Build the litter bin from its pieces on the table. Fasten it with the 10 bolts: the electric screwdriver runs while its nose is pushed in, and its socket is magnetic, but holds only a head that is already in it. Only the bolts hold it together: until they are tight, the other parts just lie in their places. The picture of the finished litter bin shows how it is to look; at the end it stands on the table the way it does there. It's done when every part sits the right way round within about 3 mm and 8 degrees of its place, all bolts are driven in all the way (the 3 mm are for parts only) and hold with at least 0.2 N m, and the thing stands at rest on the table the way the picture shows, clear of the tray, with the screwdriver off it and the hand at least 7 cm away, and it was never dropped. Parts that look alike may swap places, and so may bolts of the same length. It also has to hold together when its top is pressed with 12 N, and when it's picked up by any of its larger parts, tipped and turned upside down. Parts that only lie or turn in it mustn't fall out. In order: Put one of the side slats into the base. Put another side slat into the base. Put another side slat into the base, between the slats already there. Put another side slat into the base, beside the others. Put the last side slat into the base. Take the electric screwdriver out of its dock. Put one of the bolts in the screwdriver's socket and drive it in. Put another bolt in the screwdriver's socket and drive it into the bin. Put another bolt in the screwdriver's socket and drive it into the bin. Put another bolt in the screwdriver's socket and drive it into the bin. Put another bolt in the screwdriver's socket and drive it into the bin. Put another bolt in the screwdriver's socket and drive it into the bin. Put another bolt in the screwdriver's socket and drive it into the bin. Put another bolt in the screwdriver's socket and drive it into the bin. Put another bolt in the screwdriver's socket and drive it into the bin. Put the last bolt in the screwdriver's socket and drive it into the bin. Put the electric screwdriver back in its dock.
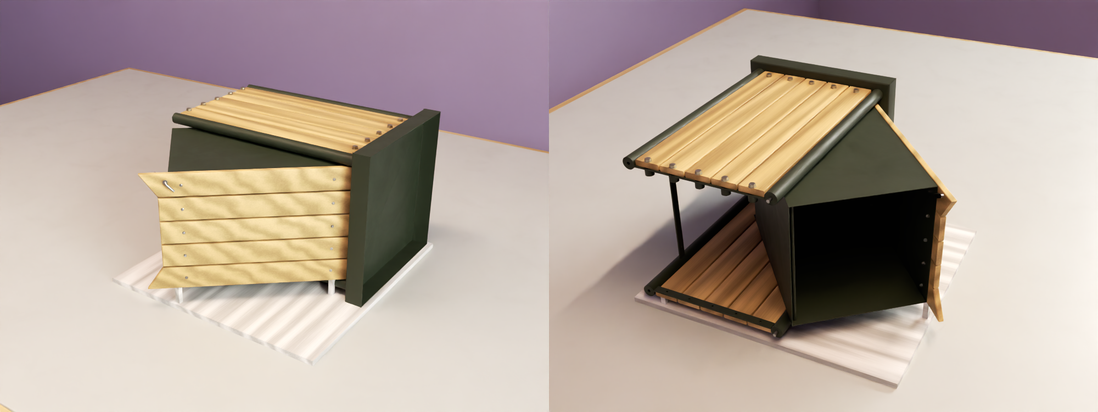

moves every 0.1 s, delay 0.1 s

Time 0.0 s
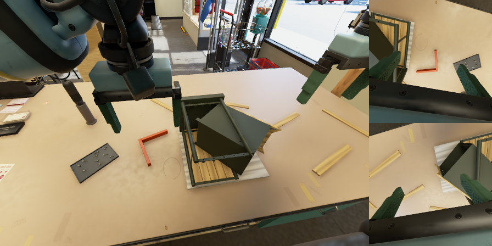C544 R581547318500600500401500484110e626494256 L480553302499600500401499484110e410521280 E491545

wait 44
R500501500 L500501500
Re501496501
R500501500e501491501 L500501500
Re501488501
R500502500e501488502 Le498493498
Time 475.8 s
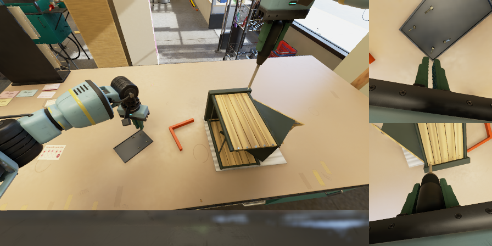C552 R562551362500600500401500488036e592516294 L448632347499600499402499519009e399569287 E500552

hold
L500500500
hold
hold
hold
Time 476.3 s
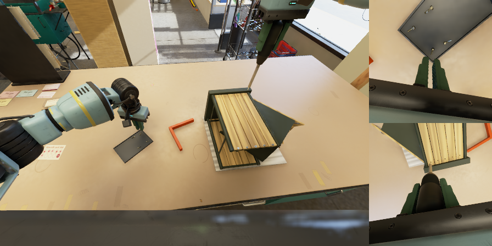C552 R561551362500600500401500488036e592516295 L448633347499600499402499519009e399570287 E500552

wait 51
R500501500 L500502498500501500500
R500505501 L499504495500502500500
R500509501 L498507493500503500505
R499511500 L497509492501504500500
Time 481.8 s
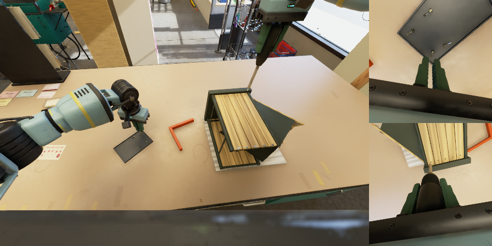C552 R561552363500600501401500488036e592517295 L448634345499600499402499521009e399570287 E500552

R498511499 L498510492501503500496
R499509499 L499509494500502500500
R499505500 L500507497
R499502499 L500505499
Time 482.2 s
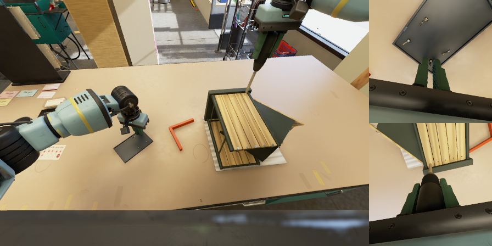C552 R561557363500600501401500488036e594519295 L447638342499600500403499525010e397572285 E500552

L500503499
R500500499
R501500499 L500500500500500500497
R502500501
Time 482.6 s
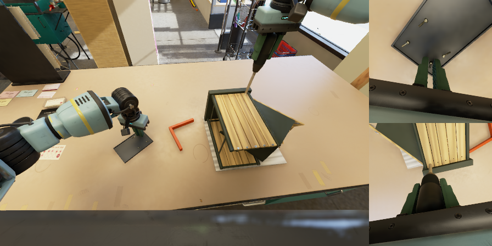C552 R561558362500600501401500488036e594520295 L447639342499600500403499525009e397573285 E500552

R502500502 L500500499
R500501502 L499500497
R499501501 L499500494
R498502500 L499500492
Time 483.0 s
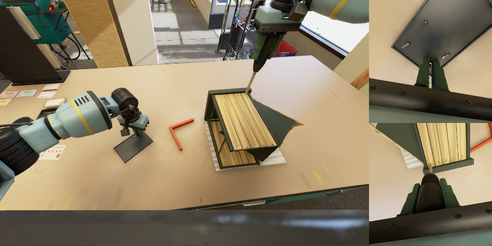C552 R561558363500600500401500488036e593520295 L447639341499600500403499525006e396573284 E500552

R499502499 L500500492
R501501498 L500500493
R502499499 L500500495
R502498500
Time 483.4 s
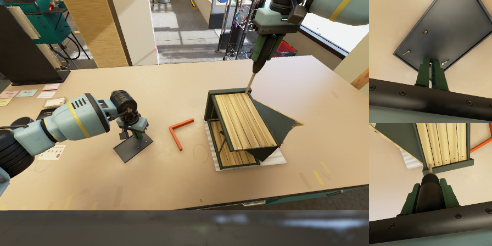C552 R561559362500600501401500488036e594520295 L447639338499600500403499525006e394573283 E500552

R501499500 L500500499500500500504
R500500500 L500500500
R499500500 L500498501
R499500499 L500495501
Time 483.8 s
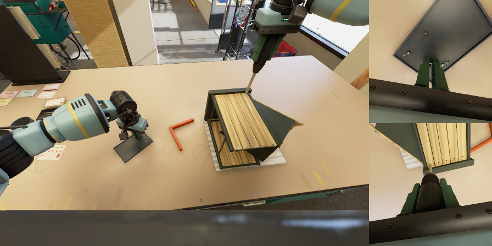C552 R561559363500600500401500488036e595521295 L447639338499600500403499525006e394573282 E500552

L501491504500500500503
L502487507
L503487509
L502491508
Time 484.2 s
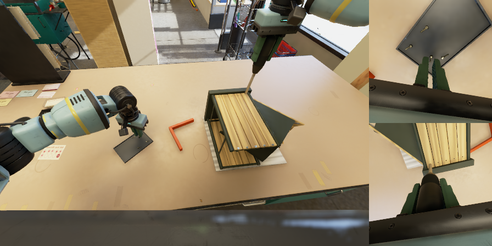C552 R561559363500600501401500488036e595521295 L447635340499600500403499525009e395571284 E500552

R500500499 L501495505
L501498502
hold
L500500500
hold
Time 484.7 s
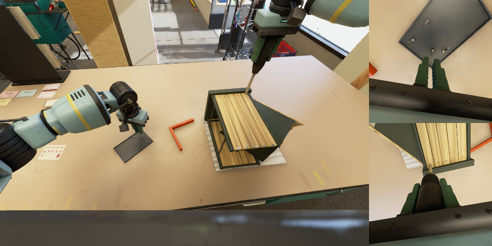C552 R561559362500600501401500488036e595521295 L448633342499600500403499525009e396570285 E500552

hold
hold
hold
hold
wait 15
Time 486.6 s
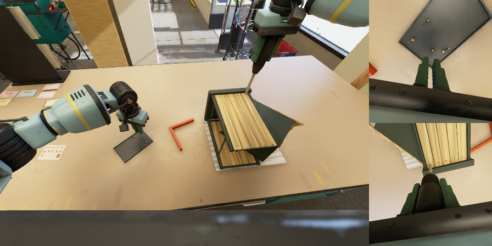C552 R561559362500600501401500488036e595521295 L448633342499600500403499525009e396570285 E500552

hold
hold
hold
hold
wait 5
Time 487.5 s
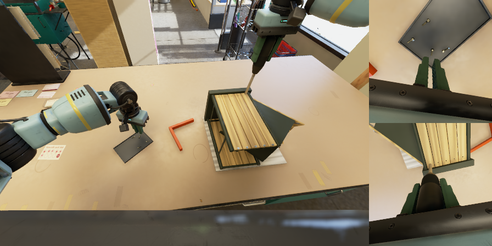C552 R561559362500600501401500488036e595521295 L448633342499600500403499525009e396570285 E500552

hold
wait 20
L500500500
R501500500 L500504500500499500500
R501502500 L499510499500497500500
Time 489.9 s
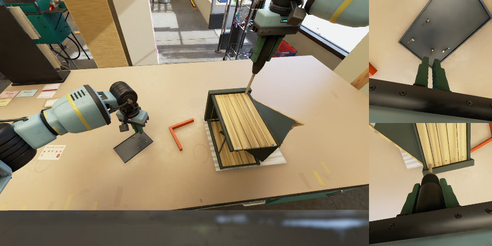C552 R561559362500600501401500488036e595521295 L448633342499600500403499525009e396570285 E500552

R501504500 L499513498500496500500
R501505499 L499512498500497500500
R500506500 L499510498
L499507499
